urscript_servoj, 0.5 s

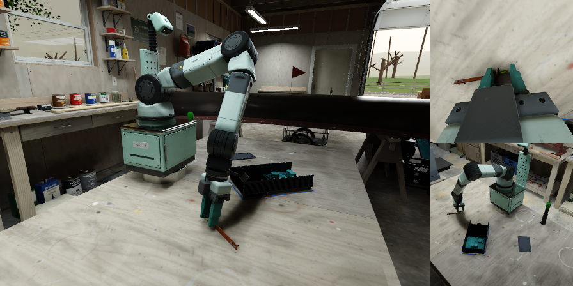R joints -5 66 -40 114 68 28 43, 349 -254 27, -11 -15 -98, -82 57 1, 37. Camera 613 -800 418, -40 88 -26, 91 42 1
servoj([-0.0890, 1.1447, -0.6926, 1.9897, 1.1832, 0.4840, 0.7500])
rq_move(154)

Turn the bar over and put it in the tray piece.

servoj([-0.1840, 1.1113, -0.7545, 2.0042, 1.0210, 0.4970, 0.6848])
